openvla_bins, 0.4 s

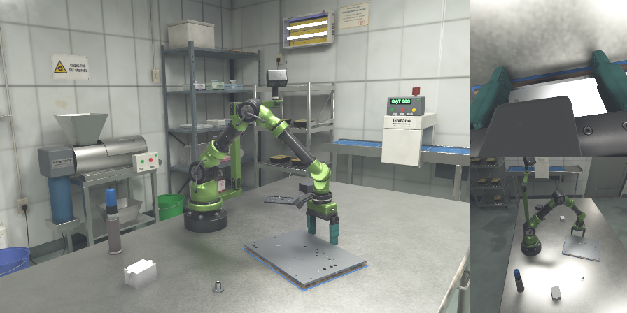R 295 269 1189, 7 98 18, 50 13 -86, 93. Camera 1259, -2 -98 -18

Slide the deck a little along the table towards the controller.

115 128 129 127 119 126 255
